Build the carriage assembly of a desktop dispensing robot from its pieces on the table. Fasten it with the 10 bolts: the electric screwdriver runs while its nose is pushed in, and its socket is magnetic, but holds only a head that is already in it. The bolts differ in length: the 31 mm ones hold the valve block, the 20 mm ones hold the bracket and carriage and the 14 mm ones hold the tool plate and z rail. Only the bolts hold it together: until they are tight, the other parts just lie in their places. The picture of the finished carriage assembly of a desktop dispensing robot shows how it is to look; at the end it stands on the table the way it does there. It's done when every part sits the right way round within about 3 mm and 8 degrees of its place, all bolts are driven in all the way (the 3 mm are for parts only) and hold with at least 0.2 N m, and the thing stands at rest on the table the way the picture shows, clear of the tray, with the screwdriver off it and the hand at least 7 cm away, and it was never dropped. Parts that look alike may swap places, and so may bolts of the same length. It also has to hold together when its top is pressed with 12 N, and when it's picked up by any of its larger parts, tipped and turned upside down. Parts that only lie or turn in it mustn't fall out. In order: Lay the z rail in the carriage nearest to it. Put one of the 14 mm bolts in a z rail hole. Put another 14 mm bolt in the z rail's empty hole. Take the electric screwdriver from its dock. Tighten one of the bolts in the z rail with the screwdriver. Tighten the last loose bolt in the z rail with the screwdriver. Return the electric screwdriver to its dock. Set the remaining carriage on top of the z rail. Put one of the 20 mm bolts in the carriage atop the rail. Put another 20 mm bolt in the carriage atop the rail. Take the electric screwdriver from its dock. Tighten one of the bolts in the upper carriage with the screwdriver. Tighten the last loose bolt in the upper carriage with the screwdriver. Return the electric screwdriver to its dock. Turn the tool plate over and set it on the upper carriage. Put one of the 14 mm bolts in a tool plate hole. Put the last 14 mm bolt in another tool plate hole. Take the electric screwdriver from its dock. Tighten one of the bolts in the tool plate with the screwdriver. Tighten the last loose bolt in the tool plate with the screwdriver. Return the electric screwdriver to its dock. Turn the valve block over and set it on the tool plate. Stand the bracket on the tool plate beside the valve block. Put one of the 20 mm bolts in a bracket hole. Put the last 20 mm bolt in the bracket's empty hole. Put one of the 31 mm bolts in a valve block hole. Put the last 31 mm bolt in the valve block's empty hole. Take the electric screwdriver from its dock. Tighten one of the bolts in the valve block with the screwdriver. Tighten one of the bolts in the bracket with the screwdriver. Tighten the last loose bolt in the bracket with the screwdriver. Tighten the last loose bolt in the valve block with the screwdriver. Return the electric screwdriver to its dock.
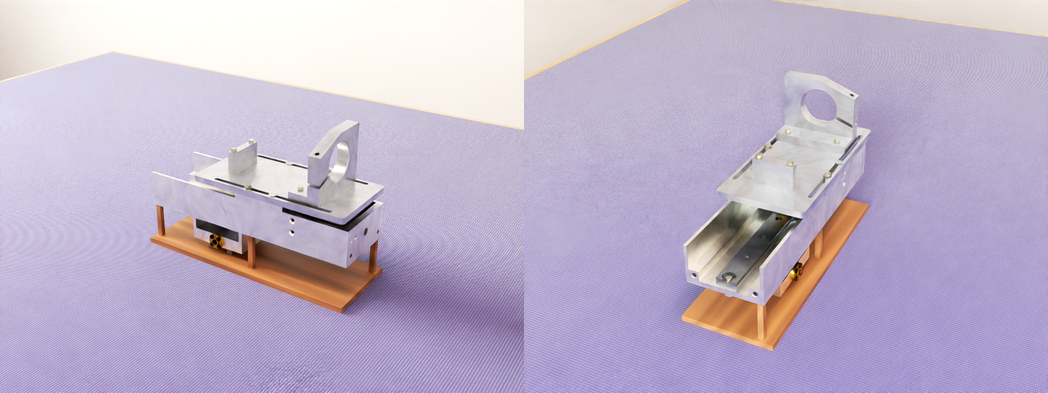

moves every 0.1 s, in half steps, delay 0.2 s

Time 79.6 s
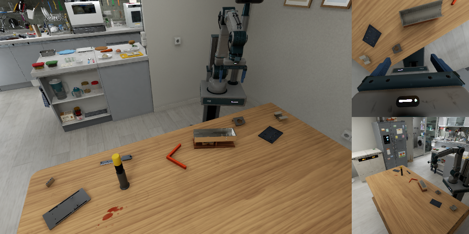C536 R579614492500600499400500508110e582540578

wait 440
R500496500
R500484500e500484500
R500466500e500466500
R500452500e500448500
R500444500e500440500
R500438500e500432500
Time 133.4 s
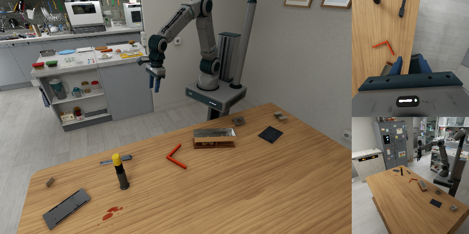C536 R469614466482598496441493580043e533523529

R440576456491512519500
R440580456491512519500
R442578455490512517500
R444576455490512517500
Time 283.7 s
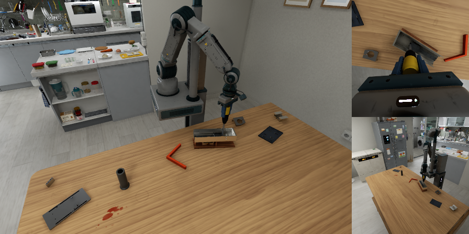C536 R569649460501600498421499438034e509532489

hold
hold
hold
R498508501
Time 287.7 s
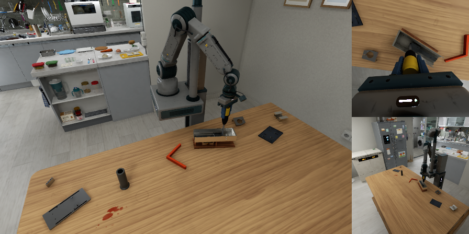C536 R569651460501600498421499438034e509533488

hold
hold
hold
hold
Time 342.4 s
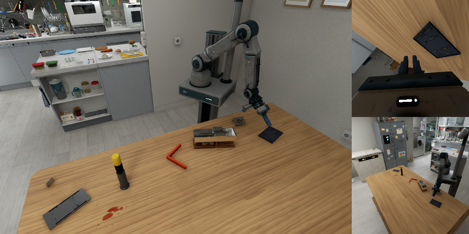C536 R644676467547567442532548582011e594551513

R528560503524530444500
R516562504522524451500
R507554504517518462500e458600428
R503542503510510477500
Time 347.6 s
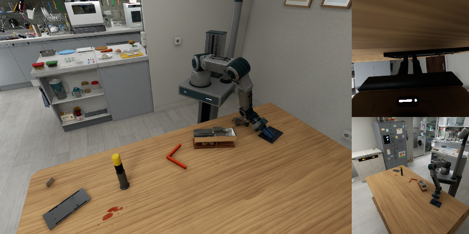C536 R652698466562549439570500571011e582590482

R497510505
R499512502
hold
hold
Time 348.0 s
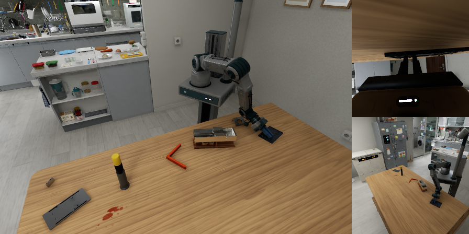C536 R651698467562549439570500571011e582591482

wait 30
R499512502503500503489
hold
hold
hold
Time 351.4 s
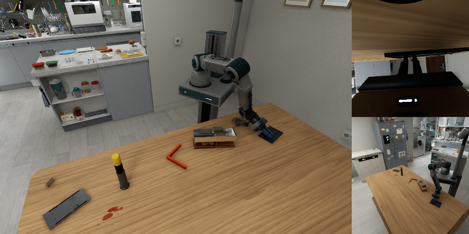C536 R651698467562549439570500571011e582591482

hold
R499504502
R497490503502498506500
R497470503497494513500
R496446501489490522500
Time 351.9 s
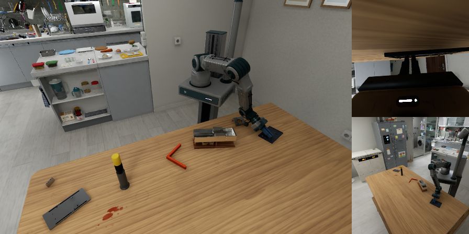C536 R651698467562549439570500571006e582591482

R494432500482484534500
R487422497477480544500
R476418496474476550500e522374581
R466420497475474552500
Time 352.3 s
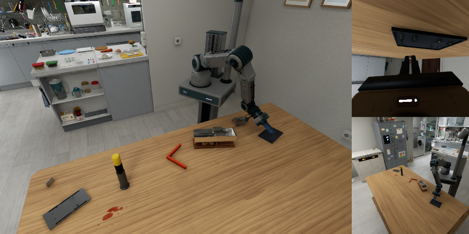C536 R650687467558555440562519577006e584577487

R455428495477472554500
R444440492478472556500
R436452492480470557500
R433462491482468557500
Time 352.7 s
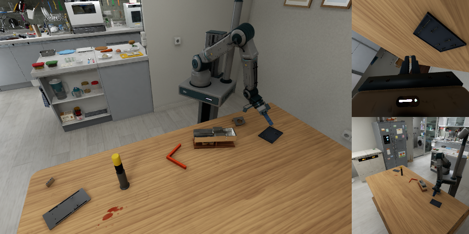C536 R645673467549563440538547580006e586553504

R427472491484466556500
R424482487486464556500
R420490488488464557500
R420492488490464556500e515480548
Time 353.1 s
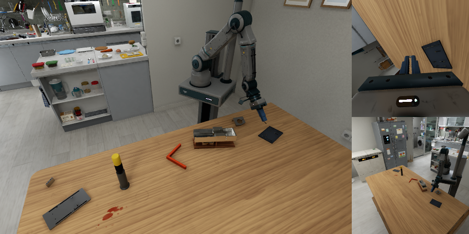C536 R629664465534573441491565576006e585540518

R419496491494462555500
R417500491496460553500
R414502490499458552500
R413500492501458549500
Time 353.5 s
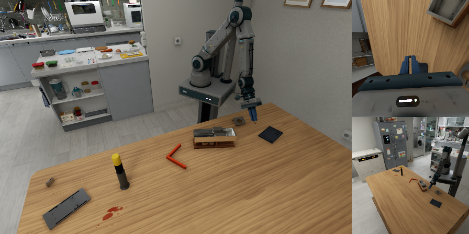C536 R613663463519580444448557564006e586535527

R411498493505458548500
R411498491506456544500
R407500486509456541500
R403504487510458537500
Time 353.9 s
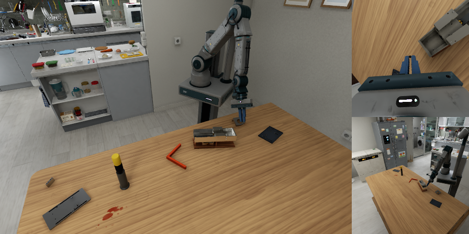C536 R595663462507586449416532543006e585533529

R397508488511458532500
R392514490510460528500
R400522492510466522500
R419530493509472516500
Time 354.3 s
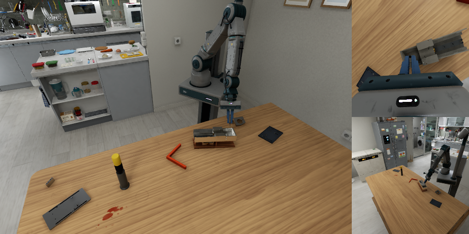C536 R575664460499590456401507516006e577532525

R449534495505482511500
R476534496
R496524499501498502500
R500510500
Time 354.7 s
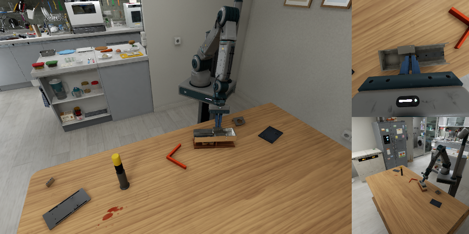C536 R560671458497592460400496499006e568534515

hold
hold
hold
hold
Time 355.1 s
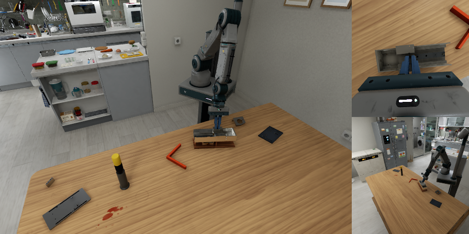C536 R560673458497592460400496498006e569537513

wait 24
R500504500
R499510498
R501516498
R501516498
R501516498
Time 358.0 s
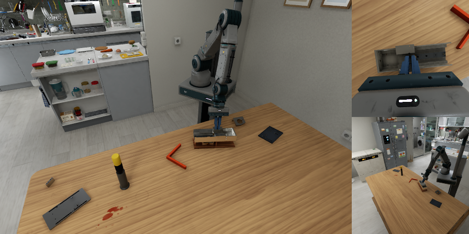C536 R560674458497592460400496498006e570537512

R501514498
R501510498
R500506500
R501504502
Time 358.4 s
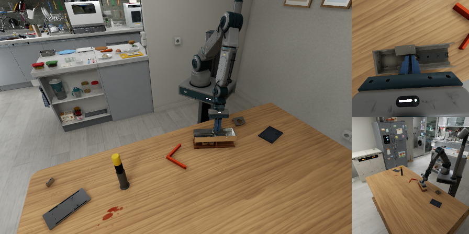C536 R560677458497592460400496498006e571540509

hold
R502502501
R501502502
R498502501
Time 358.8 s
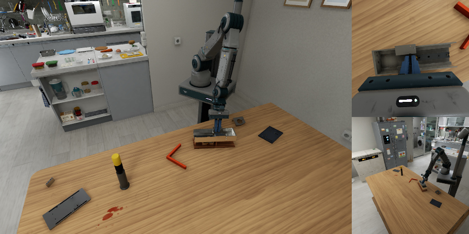C536 R561678458497592460400496498006e572541509

R496500499
R496500499
R497502497
hold
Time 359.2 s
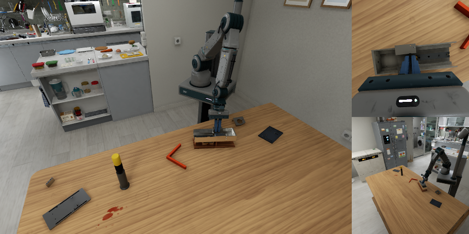C536 R561678458497592460400496498006e572541509

R503502497
R504500499
R504502501
R501502504
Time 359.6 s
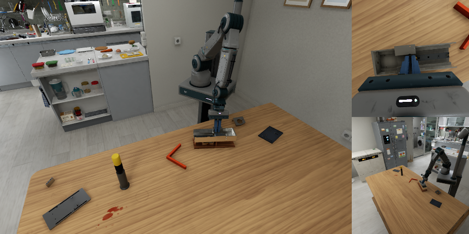C536 R560678457497592460400496498006e572541508

R499500504
hold
R498500499
hold
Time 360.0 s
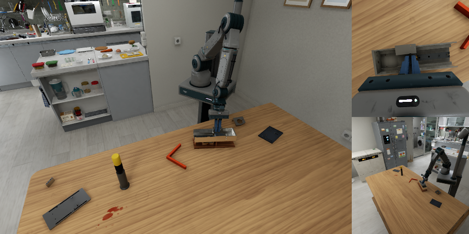C536 R561678458497592460400496498006e572541509

hold
R499502498
hold
hold
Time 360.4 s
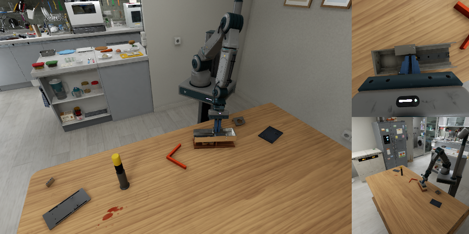C536 R560678458497592460400496498006e572541508

Re467496492
hold
hold
hold
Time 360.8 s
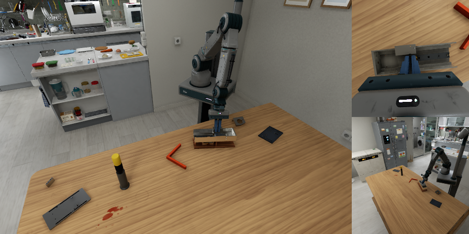C536 R561678458496592460400495498006e570541508

R502502501
hold
R501502502
hold
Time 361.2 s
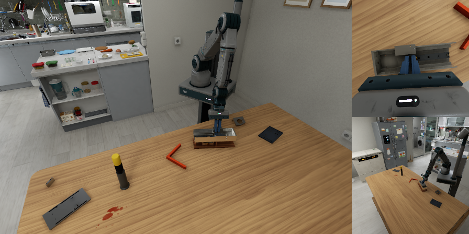C536 R560678458497592460400495498006e568540508

R498502501
hold
hold
R500500500
hold
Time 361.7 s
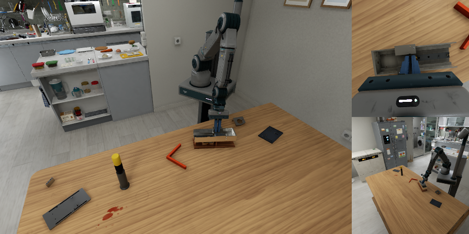C536 R560678458497592460400496498006e568540508

R500502500
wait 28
R500500500
R499496498501500504500
R501498498502502506500
R501500498
R502504499501500502500
hold
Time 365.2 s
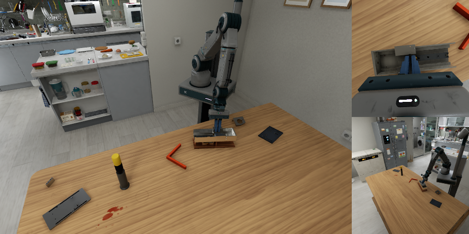C536 R561678457495592461400494498006e570540509

hold
R501502502
R499502502
R496502501
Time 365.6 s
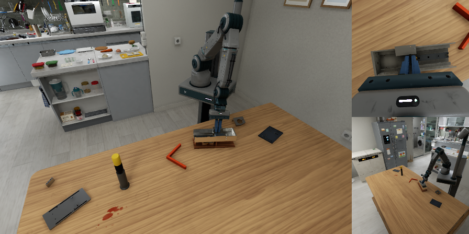C536 R561678457494592461400493499006e571541509

hold
R497500497
R499500496
R501502498
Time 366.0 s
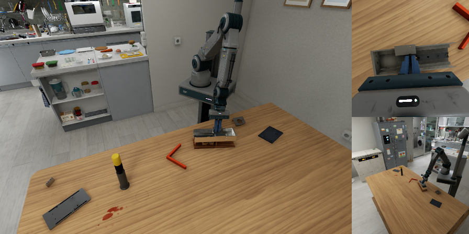C536 R560678458494592461400493498006e571541508

R504500499
R502500501
hold
R501500504
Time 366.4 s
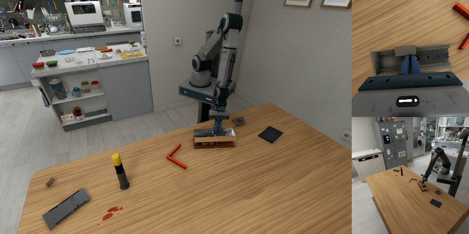C536 R561679457494592461400493499006e571541508

hold
R501502502
hold
hold
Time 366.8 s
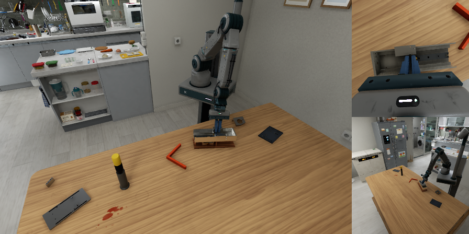C536 R561678457494592461400493499006e571541508

hold
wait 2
Re482496495
hold
hold
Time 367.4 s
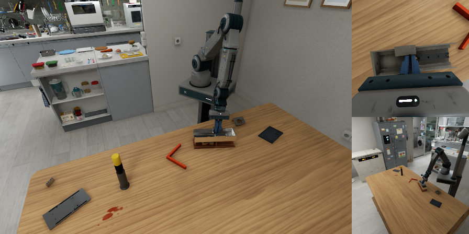C536 R561679457494592461400493499006e571541508

hold
hold
hold
R501502502
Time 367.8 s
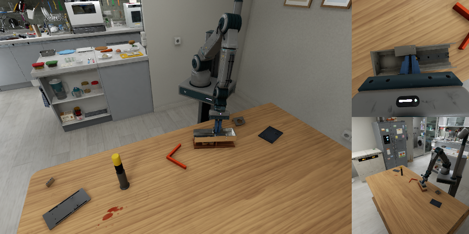C536 R561679457494592461400493499006e569541507

hold
R499502502
R498500501
hold
R500502500
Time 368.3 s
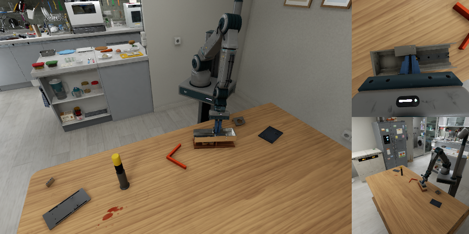C536 R561679457494592461400493498006e569541507

hold
hold
hold
hold
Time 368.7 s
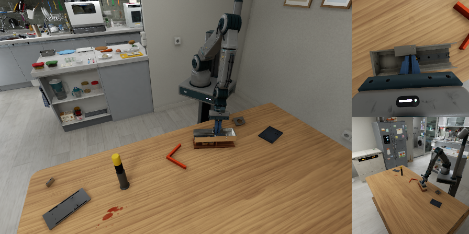C536 R561679457494592461400493498006e569541507

hold
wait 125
R500504500
R500506500
R500510500
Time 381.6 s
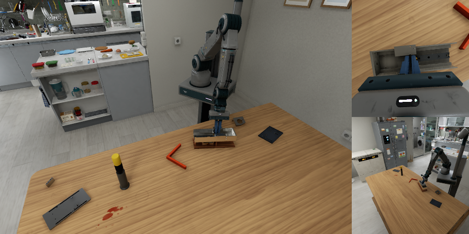C536 R561679457494592461400493498006e569541507

R502508499500500500514
R502506501500500500505
hold
hold
